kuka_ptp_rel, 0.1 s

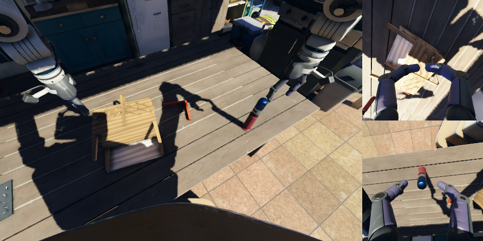R joints 118 30 -132 75 -69 30 22, 470 -350 274, 0 0 -100, -35 94 1, 64, tips 0 -41 146, 0 40 147. L joints 114 41 -120 95 -74 16 15, 417 342 251, 1 0 -100, 61 79 1, 9, tips 0 13 130, 0 -13 130. Torso joints 565. Base. Head 0 55. Camera 91 0 663, 57 0 -82, 0 -100 0

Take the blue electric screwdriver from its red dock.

R: PTP_REL {A1 -0.03, A2 -0.41, A3 -0.72, A4 -0.98, A5 0.23, A6 1.12, A7 -3.02}
R: GRIP(64.7)
L: GRIP(9.2)
